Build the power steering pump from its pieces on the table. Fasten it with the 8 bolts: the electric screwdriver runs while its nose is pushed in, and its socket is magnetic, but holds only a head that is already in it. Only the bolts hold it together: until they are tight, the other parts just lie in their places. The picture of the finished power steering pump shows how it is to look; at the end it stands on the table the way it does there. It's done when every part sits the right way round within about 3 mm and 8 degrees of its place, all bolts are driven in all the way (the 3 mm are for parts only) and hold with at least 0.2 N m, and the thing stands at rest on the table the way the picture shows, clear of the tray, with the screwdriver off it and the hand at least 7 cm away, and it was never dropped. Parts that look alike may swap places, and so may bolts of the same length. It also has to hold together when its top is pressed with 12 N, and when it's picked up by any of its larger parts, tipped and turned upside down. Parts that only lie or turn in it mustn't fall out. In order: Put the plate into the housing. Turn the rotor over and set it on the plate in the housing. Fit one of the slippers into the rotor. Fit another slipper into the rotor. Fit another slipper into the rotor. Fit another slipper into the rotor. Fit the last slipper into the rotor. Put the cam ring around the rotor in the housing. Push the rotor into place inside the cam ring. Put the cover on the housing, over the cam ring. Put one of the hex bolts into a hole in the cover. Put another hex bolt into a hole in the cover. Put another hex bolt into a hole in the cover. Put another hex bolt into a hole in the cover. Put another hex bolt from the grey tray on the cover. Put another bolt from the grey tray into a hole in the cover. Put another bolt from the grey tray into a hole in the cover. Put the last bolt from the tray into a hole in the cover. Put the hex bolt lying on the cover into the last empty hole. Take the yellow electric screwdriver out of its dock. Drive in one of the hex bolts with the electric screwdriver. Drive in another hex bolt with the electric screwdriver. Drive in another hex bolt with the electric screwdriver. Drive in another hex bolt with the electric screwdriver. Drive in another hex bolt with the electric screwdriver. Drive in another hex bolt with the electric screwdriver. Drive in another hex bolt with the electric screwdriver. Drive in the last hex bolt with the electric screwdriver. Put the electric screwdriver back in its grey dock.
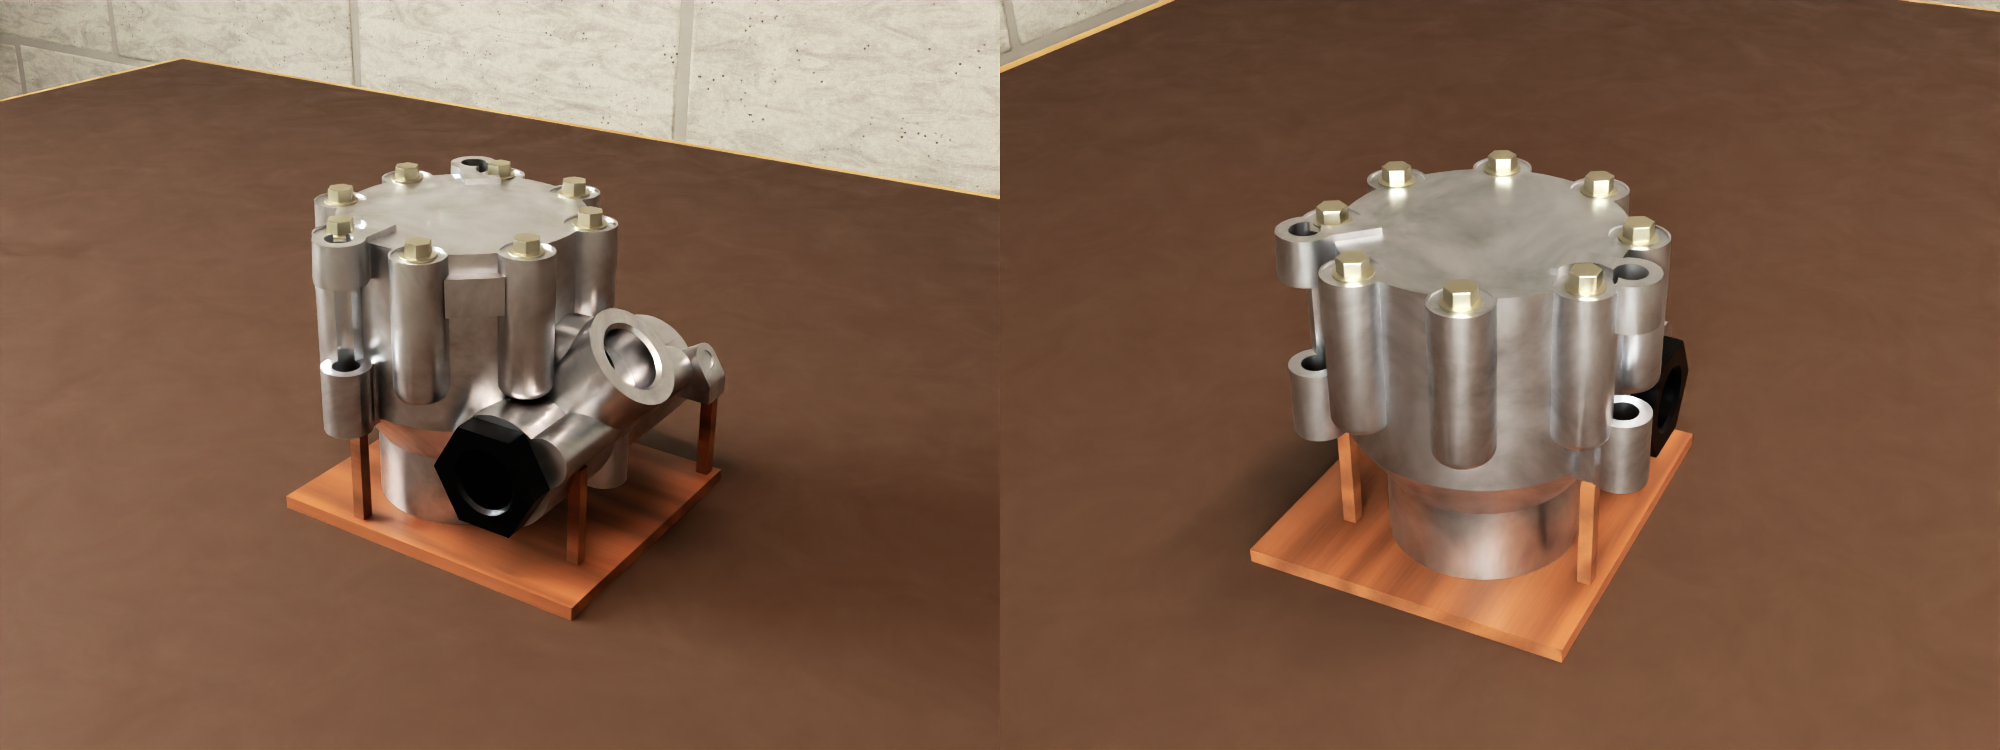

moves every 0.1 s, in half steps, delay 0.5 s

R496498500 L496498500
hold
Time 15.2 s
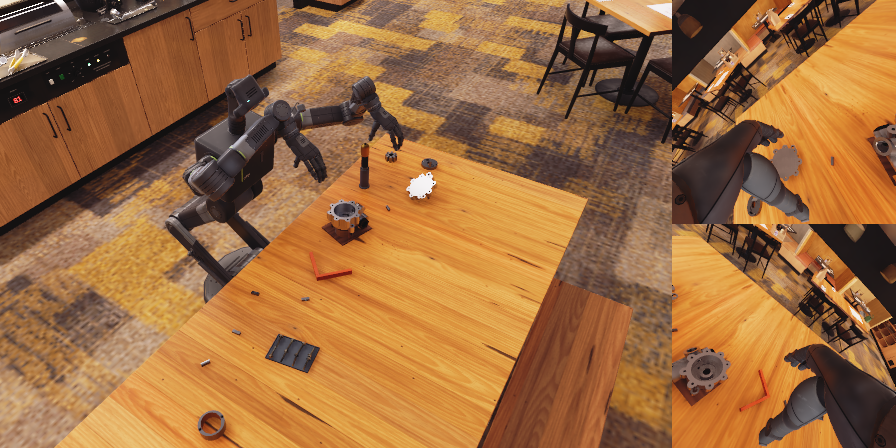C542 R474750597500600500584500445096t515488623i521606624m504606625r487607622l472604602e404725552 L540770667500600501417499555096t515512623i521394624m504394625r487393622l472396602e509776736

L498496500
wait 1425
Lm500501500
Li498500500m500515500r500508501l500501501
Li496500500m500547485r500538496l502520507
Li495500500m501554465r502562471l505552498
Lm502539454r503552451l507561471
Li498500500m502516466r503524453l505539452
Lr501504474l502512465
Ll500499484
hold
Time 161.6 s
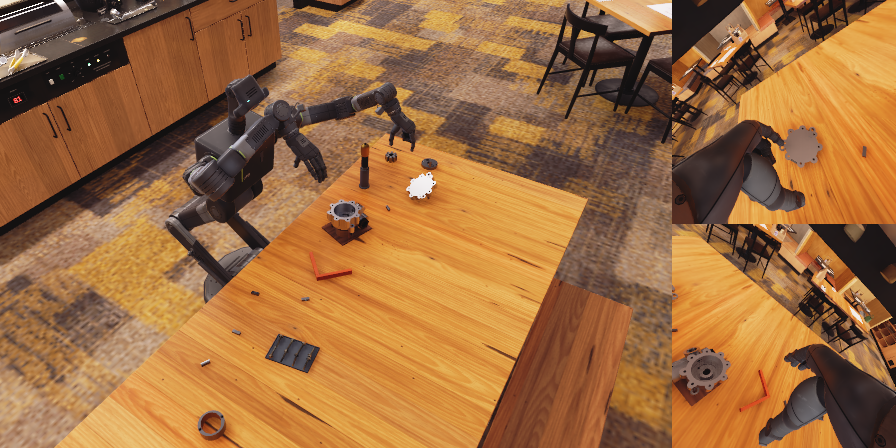C542 R474750597500600500584500445096t515488623i521606624m504606625r487607622l472604602e404725552 L564789690492600494409495540047t515496623i515411625m506457575r490460567l478461560e500780753

L565552565504480494500t501491500i501505500
L565550565506480494500t500497500i499500500
L565550563508480492500t499500499i500505498m500500498r500499498l501500499
L561552557510480492500t500492496i502514494m500500497r500500497l501500497
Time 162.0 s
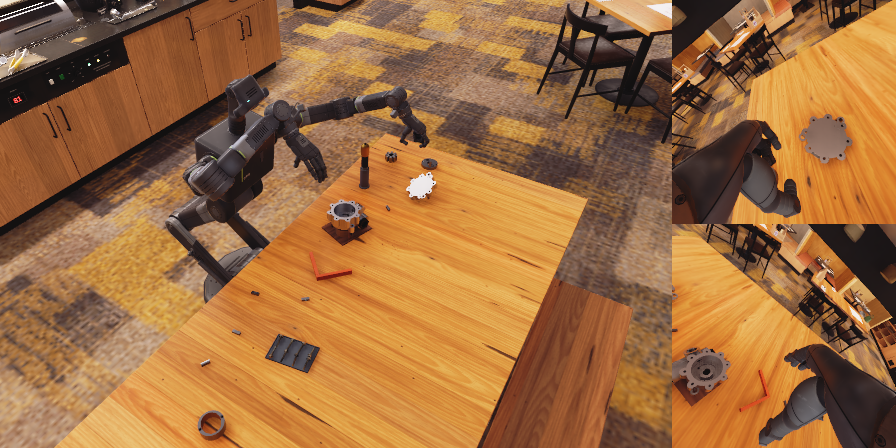C542 R474750597500600500584500445096t515488623i521606624m504606625r487607622l472604602e404725552 L578799703493600493404495529026t517482607i516426608m506457575r490460567l478461560e499782754

L546562542508486492500t502483492i504521489m500500497r500500497e509512480
L527568523506492494500t502484493i503514493m500500497r500500497l501500497
L510562510t500506503i498489506m500500502r500500502l500500502
L502550502m500500503r500500502l500500502
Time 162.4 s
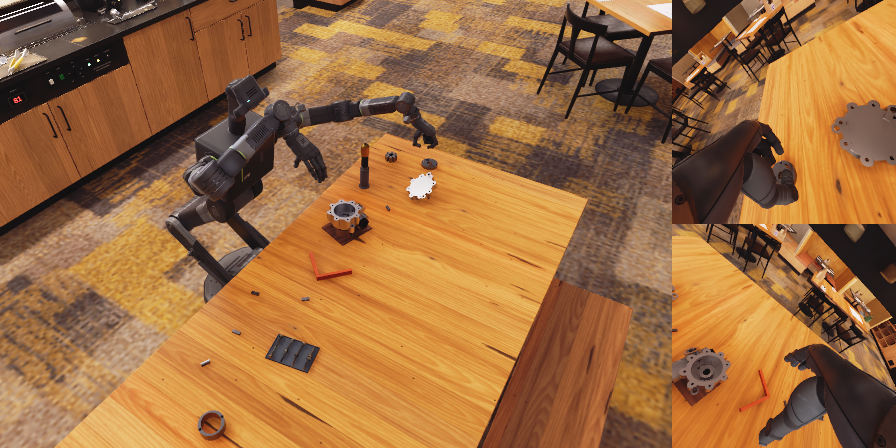C542 R474750597500600500584500445096t515488623i521606624m504606625r487607622l472604602e404725552 L592810716496600496401497516013t517473607i517433608m506457575r490460566l478461560e501784750

L498526498t499509505
L496508496500498500500r500500501l500500501
Lt500501501
hold
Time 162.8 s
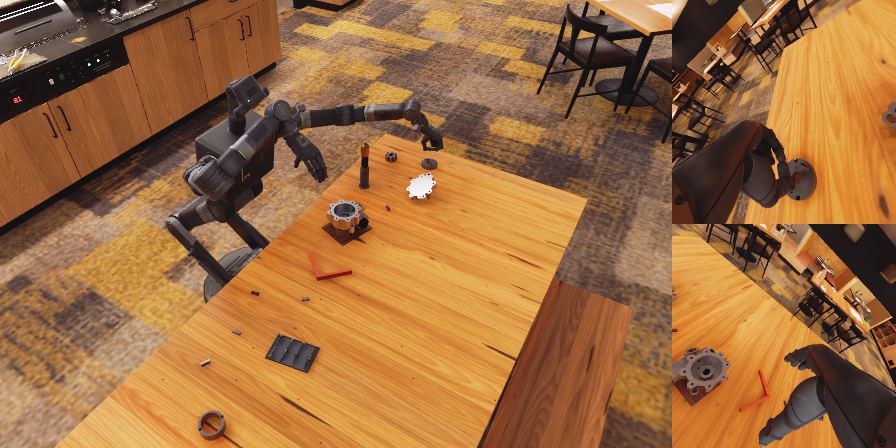C542 R474750597500600500584500445096t515488623i521606624m504606625r487607622l472604602e404725552 L601823724499600500400499507000t518461601i521449601m506457571r490460563l479461556e502787748

L498496500
hold
hold
hold
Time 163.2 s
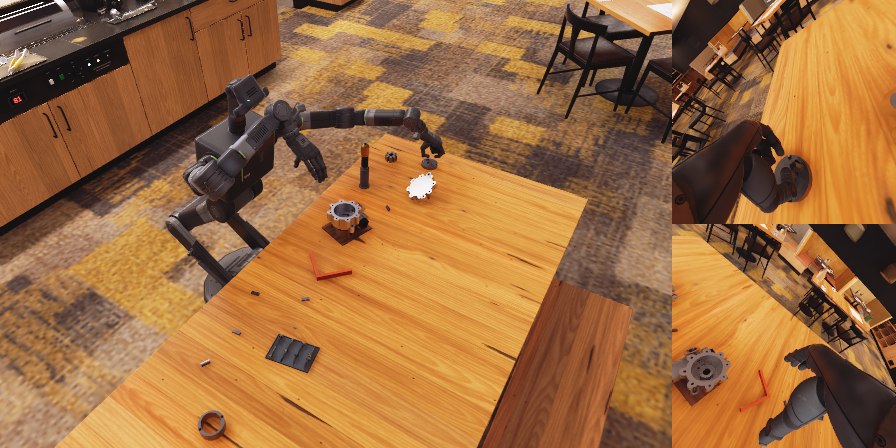C542 R474750597500600500584500445096t515488623i521606624m504606625r487607622l472604602e404725552 L601829724500600501400500506009t517470607i518436607m506457574r490460565l479461559e502788748

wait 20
L498502498
L496512498
L496520496
L496524498
L498522498
L498516500
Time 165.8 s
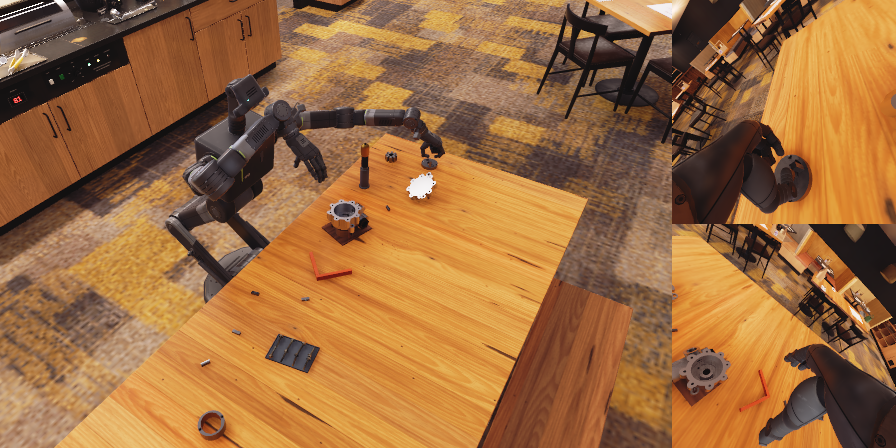C542 R474750597500600500584500445096t515488623i521606624m504606625r487607622l472604602e404725552 L601829724500600501400500506009t517470607i518436607m506457574r490460566l479461559e502788747

L498510500
hold
hold
hold
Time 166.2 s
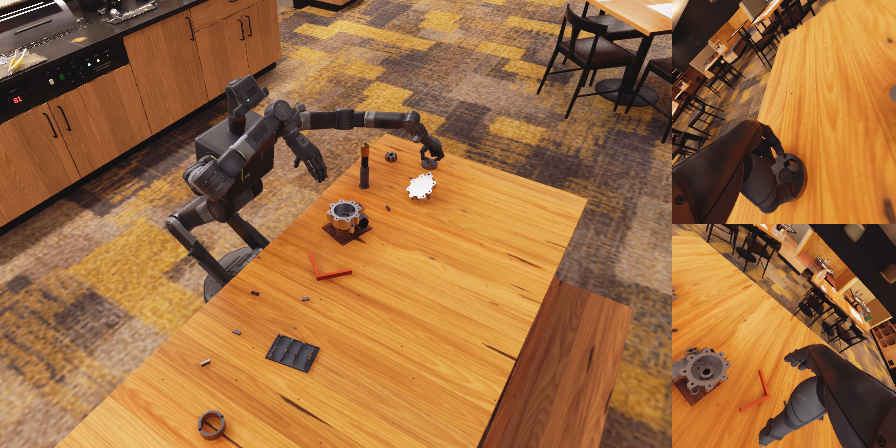C542 R474750597500600500584500445096t515488623i521606624m504606625r487607622l472604602e404725552 L601834723499600501400499506009t517470607i518436607m506457574r490460566l479461559e501790747

Lt500495500i500505500
hold
Li500505500
Lt500501500i500505500
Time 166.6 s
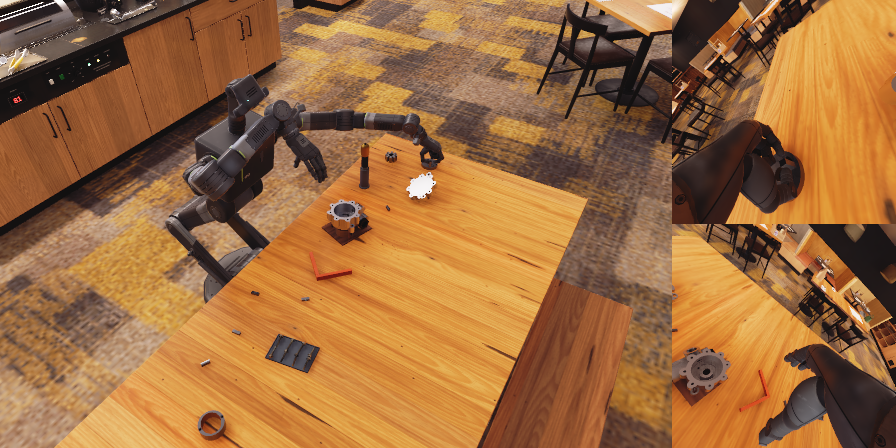C542 R474750597500600500584500445096t515488623i521606624m504606625r487607622l472604602e404725552 L601835723500600501400499506009t517470607i518436607m506457574r490460566l479461559e501791747

Lt500503499i500505500
Li500505500
Lt500502500i500505500
Lt500498500i500502499
Lt501490497i502507495m500500498r500499498l500500499
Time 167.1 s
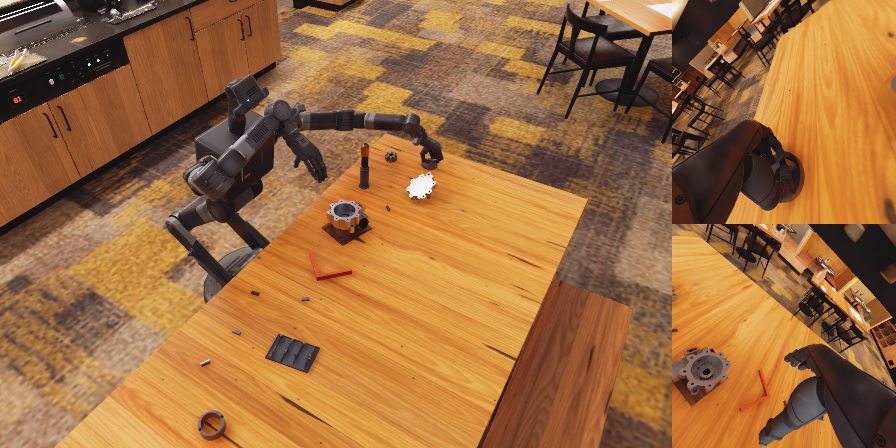C542 R474750597500600500584500445096t515488623i521606624m504606625r487607622l472604602e404725552 L601835723500600501400499506003t517467607i518442608m507457574r490460566l479461559e501791747

Lt502483491i503513489m500500497r500500497l500500497
Lt503479487i504518485m500500497l501500497
Lm500500497r500500497
Lt503478487i504521485m500500497r500500497l501499498
Li504521484m500500497l500500498
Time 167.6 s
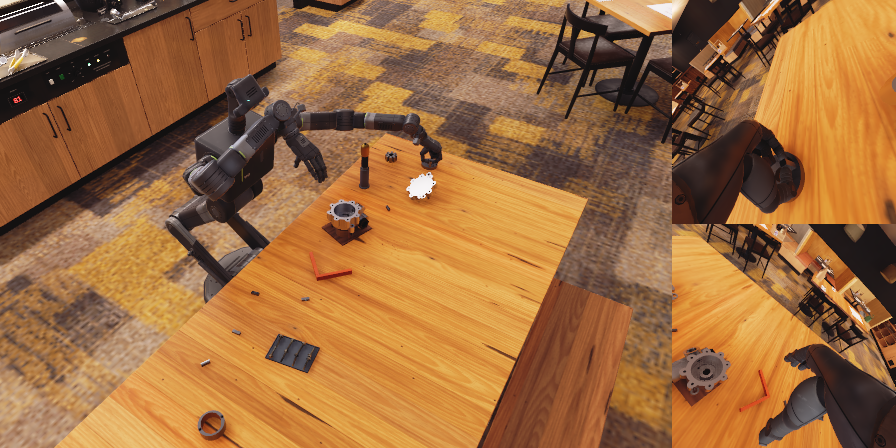C542 R474750597500600500584500445096t515488623i521606624m504606625r487607622l472604602e404725552 L601835723500600501400499506001t517468606i519446608m507457574r490460566l479461559e501791747

Lm500500497r500500497l500500498
Lt503478486i505521483m500500497l500500498
Lt503478485m500500497r500499497l500499498
Lm500500497l500499498
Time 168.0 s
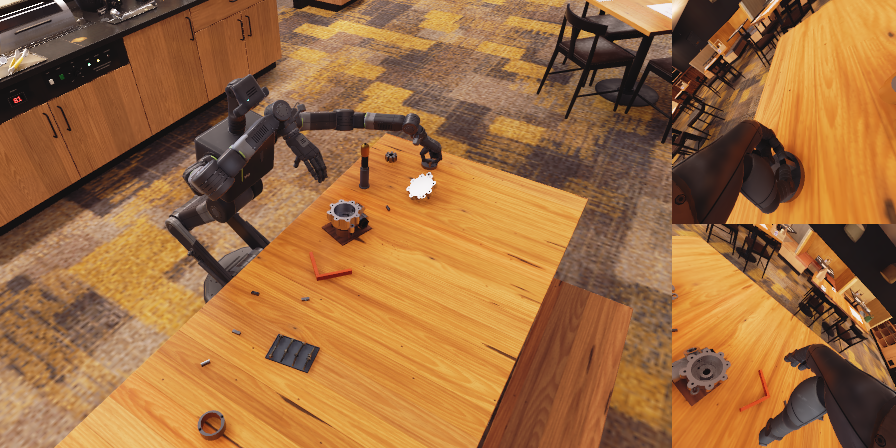C542 R474750597500600500584500445096t515488623i521606624m504606625r487607622l472604602e404725552 L601835723500600501400500506000t517465606i519446608m507457570r491460562l479461556e501791747

Lm500499498
Lr499499499l500499499
Lm500499499
Lr499499499l500499499
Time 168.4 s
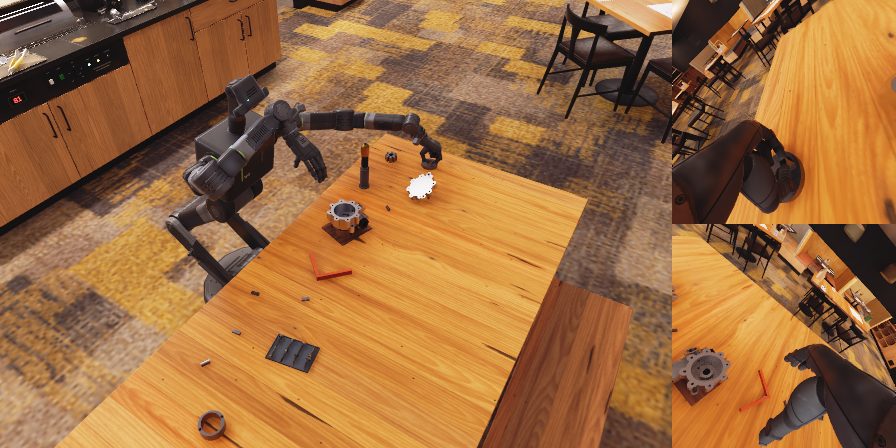C542 R474750597500600500584500445096t515488623i521606624m504606625r487607622l472604602e404725552 L601835723500600501400500506000t517465607i519446609m507456566r491460559l479460553e501791747

Lr500498499
hold
hold
hold
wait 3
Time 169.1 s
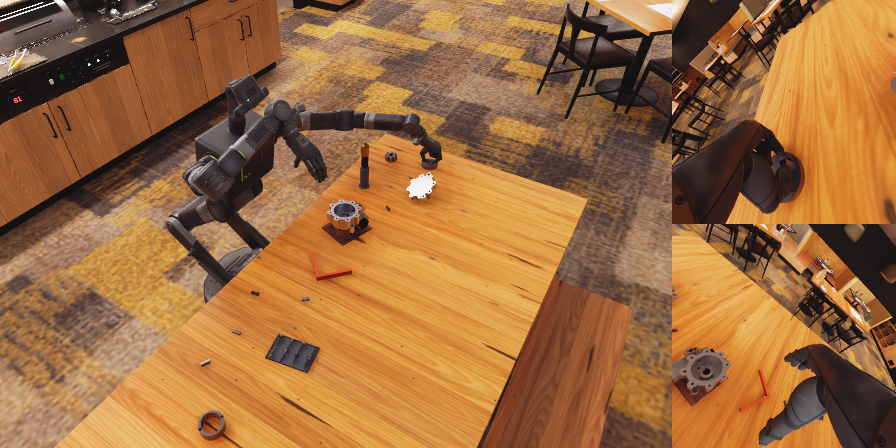C542 R474750597500600500584500445096t515488623i521606624m504606625r487607622l472604602e404725552 L601835723500600501400500506000t517465607i519446609m507455563r490457556l478458551e501791747

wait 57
Lt504478486
hold
hold
hold
hold
hold
hold
hold
hold
hold
hold
hold
hold
hold
hold
hold
hold
R490498490
R477498469 L496496502
R460498446 L496492504
R445498427 L498486508
R436496417 L498478510
R432498411 L497474514
R432498407 L497474514i505521482
R434500403 L497476514
R438496405e417538478 L497474512
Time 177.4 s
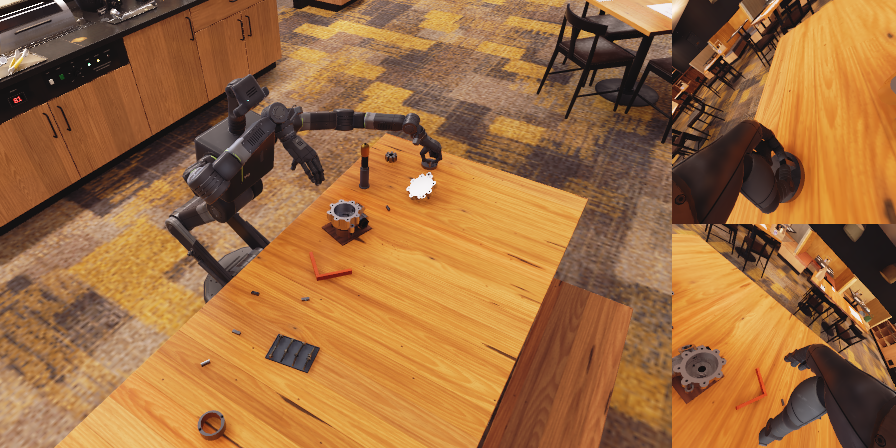C542 R469750590500600500584500445096t515488623i521606624m504606625r487607622l472604602e396729546 L601835724499600501400499507000t517465607i519446609m507455563r490457556l478458551e501790747

R437496401 L500470510
R436494403 L500464506e502484502
R434498403 L498458502
R436502405 L496450502
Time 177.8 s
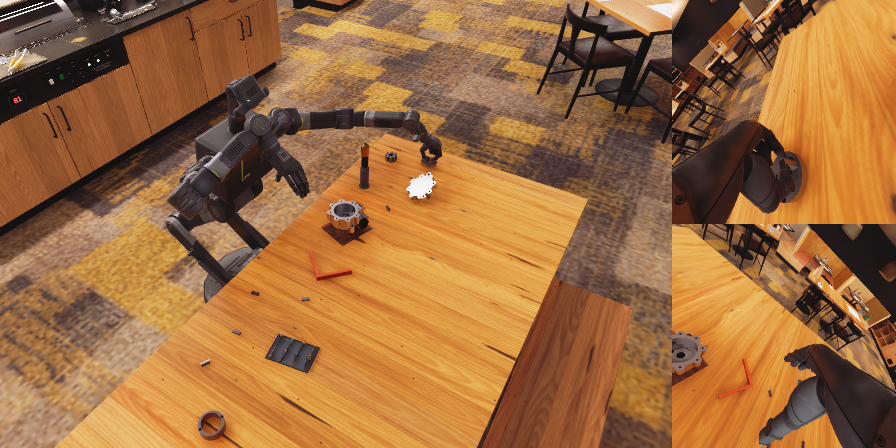C542 R457750573500600500584500446096t515488623i521606624m504606625r487607622l472604602e379737538 L601832727499600501400499506000t518465607i519446609m507455563r490457556l478458551e501789748

R436504407 L496444500
R440502411 L492436494500502500500
R444498419 L483436481496502502500
R449498430 L471436471492500504500
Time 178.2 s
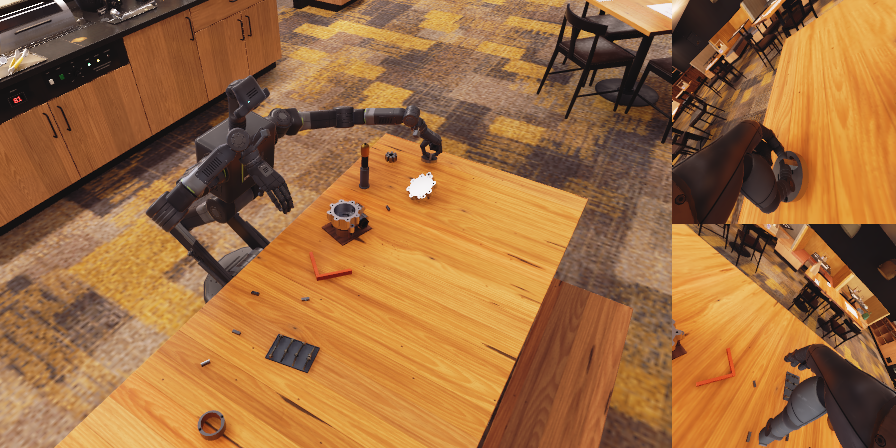C542 R445750554500600500584500446096t515488623i521606624m504606625r487607622l472604602e363745536 L601827728500600500400500506000t518465607i519446609m507455563r490457556l478458551e501786749

R458498446 L462430460488500505500
R472498463 L458422456488502507500
R485498481 L456416454488502507500
L456416452486502507500
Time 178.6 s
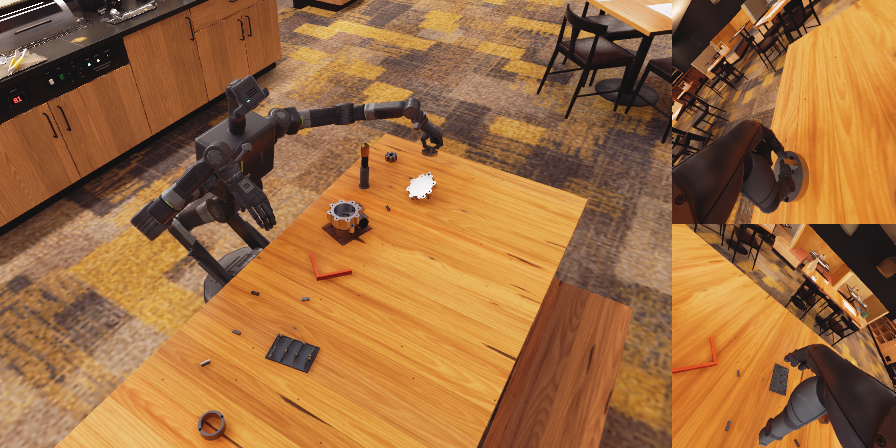C542 R434750536500600500584500446096t515488623i521606624m504606625r487607622l472604602e352752536 L600817728499600500400499507000t518465607i519446609m507455563r490457556l478458551e502783749

L456420452486500509500
L454426450486502509500
L448432446488502509500
L443446441490500510500
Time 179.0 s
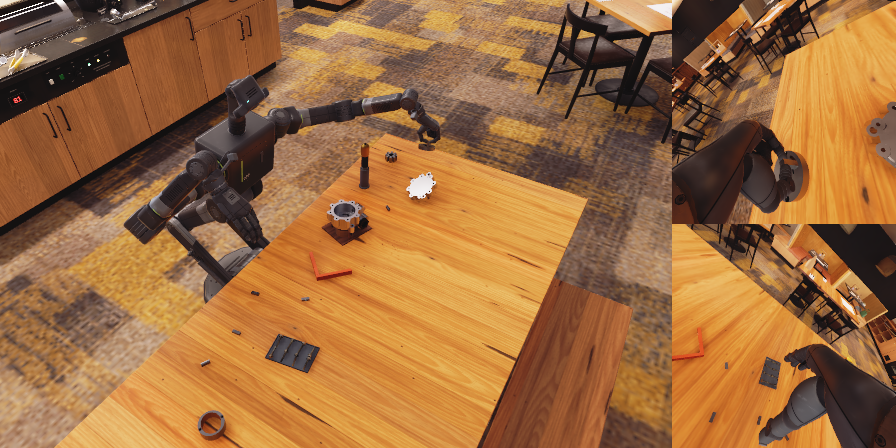C542 R427750526500600500584500446096t515488623i521606624m504606625r487607622l472604602e349755536 L593804720496600493400496508000t518465607i519446609m507455563r490457556l478458551e501780751

L437462433491500512500e504492494
L435476427493500512500
L433486425495500512500
L433492425495500512500
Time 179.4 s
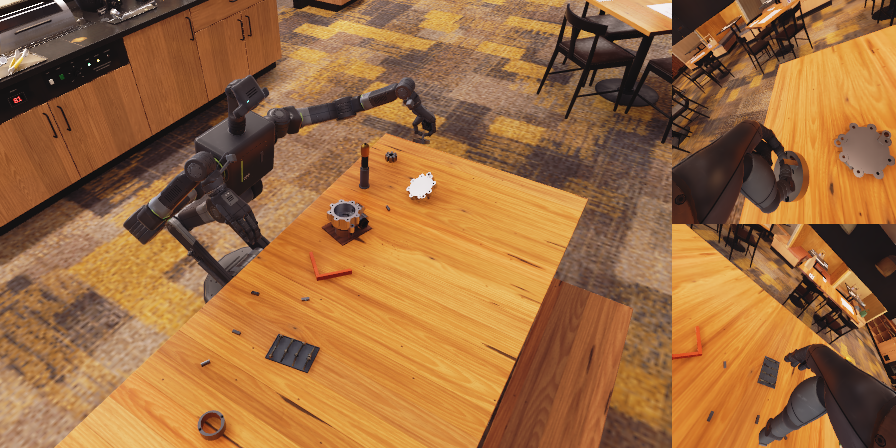C542 R427750526500600500584500446096t515488623i521606624m504606625r487607622l472604602e349755536 L585789710490598483401492509000t518465607i519446609m507455563r490457556l478458551e503778749

L429496425495500512500
L429496425497500512500
L431496425498500510500
L431498425500498510500
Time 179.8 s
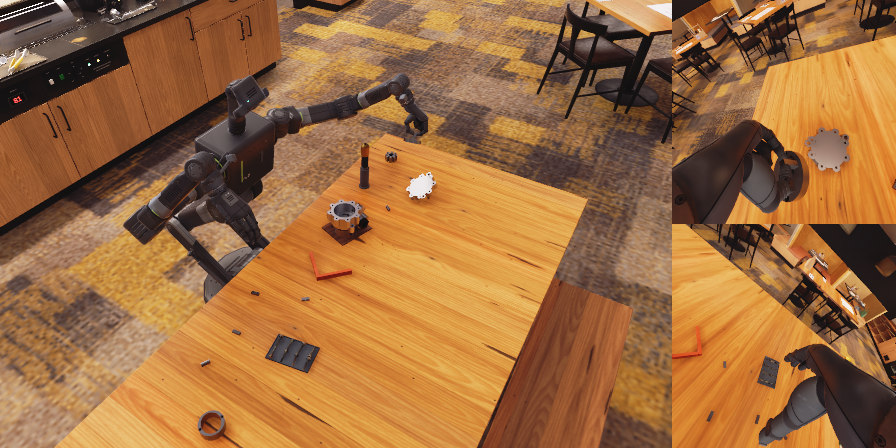C542 R427750526500600500584500446096t515488623i521606624m504606625r487607622l472604602e349755536 L572783696484596478402485509000t518465607i519446609m507455563r490457556l478458551e504777748

L431498425502496506500e513490473
L431496425506494504500e513476473
L431492425508492500500e515462471
L431494425510492500500e518456463
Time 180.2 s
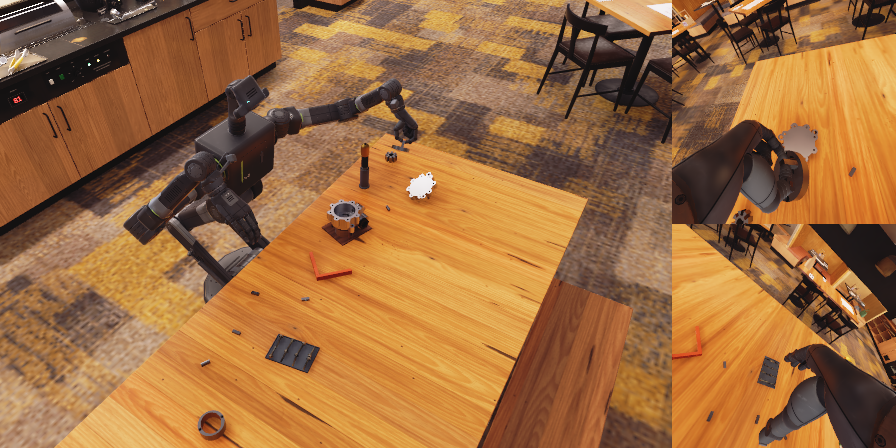C542 R427750526500600500584500446096t515488623i521606624m504606625r487607622l472604602e349755536 L559783681477594476403478509000t518465607i519446609m507455563r490457556l478458551e506779744

L433496423512492499500e518448455
L431494423512492499500e518440447
L429496425512490499500e517436441
L429498427512490497500e513432435
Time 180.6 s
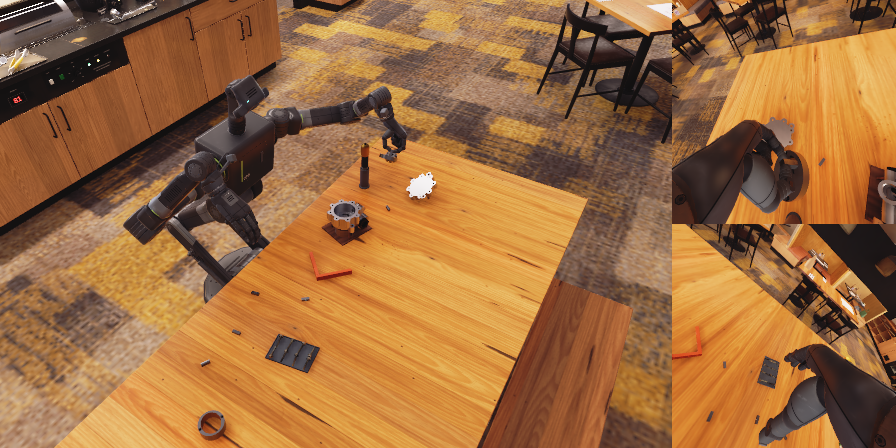C542 R427750526500600500584500446096t515488623i521606624m504606625r487607622l472604602e348754536 L546783666474594477403475506000t518465607i519446609m507455563r490457556l478458551e508776738

Re496494502 L431498427512488495500e505426428
L431504427512488491500e500422420
L429516427513486489500e492420412
Re500502500 L431530429513484485500e485424401
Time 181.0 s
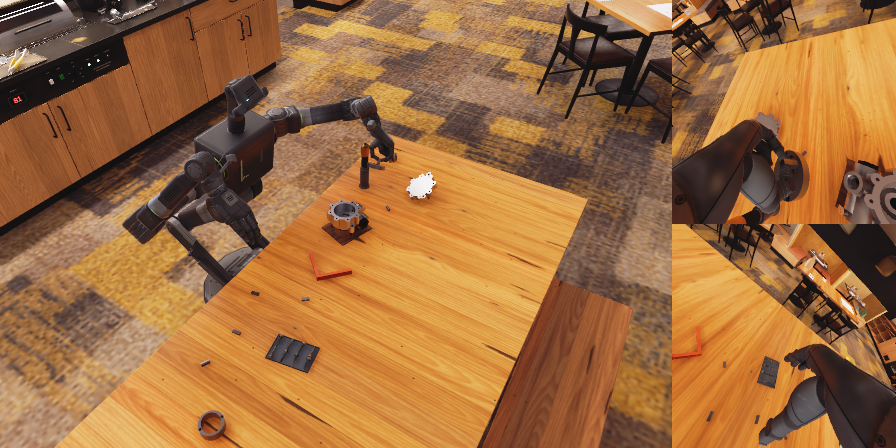C542 R427750526500600500584500446096t515488623i521606624m504606625r487607622l472604602e349755536 L533783651477596483403476498000t518465607i519446609m507455563r490457556l478458551e512765728

L431528427513484483500e473416391
L435532431513484483500e461424382
L443522435511486482500e451428388
L454528452509488486500e454448406
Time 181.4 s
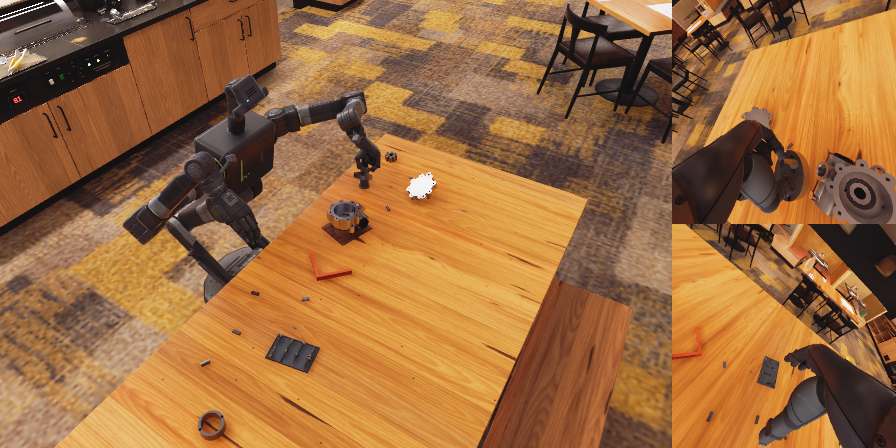C542 R426750526500600500584500446096t515488623i521606624m504606625r487607622l472604602e348754536 L519785636483598490402482488000t518465607i519446609m507455563r490457556l478458551e512750713

L475530475504492492500e469472442
Re496498502 L490530494
L500520504
hold
